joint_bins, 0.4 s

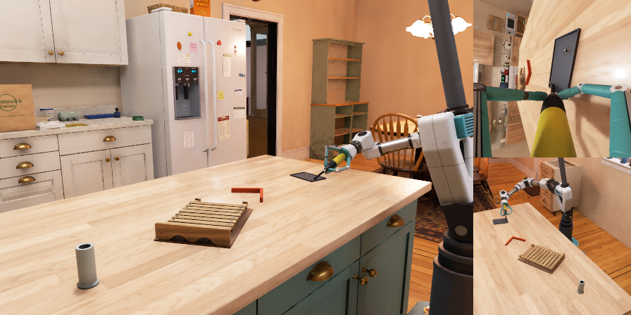R joints 75 73 -81 92 -29 50 -73, 640 -202 37, 26 86 -44, -44 -30 -85, 20, tips 0 -15 166, 15 9 166, -14 9 166. Torso joints 168. Base. Camera -245 1261 446, 69 -70 -20, -71 -70 -1

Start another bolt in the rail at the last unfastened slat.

129 125 128 129 125 124 132 7 128 128 128 128 128 128 128 128 128 128 128 128 128
